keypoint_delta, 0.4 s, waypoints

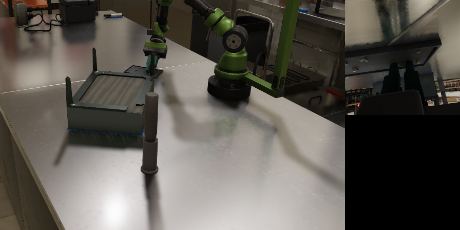R -63 583 1600, -18 68 -71, 97 0 -24, 11. Camera 604, 2 44 90, 100 -5 0

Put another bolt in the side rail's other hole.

R500501500511500497490500503
